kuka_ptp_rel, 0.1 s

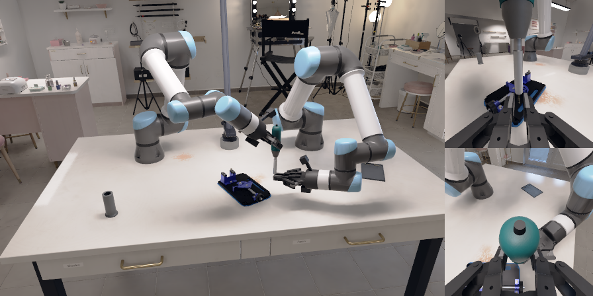R joints 22 22 91 110 41 -94, 503 104 242, -32 68 -66, 91 42 0, 35. L joints -5 38 98 58 36 10, 509 133 94, -49 -86 -13, -87 50 0, 14. Camera 1625 -211 785, -89 9 -44, 12 99 -3

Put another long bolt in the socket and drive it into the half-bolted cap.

R: GRIP(25.0)
L: PTP_REL {A1 -0.11, A2 0.01, A3 -0.01, A4 -0.04, A5 0.10, A6 -0.05}
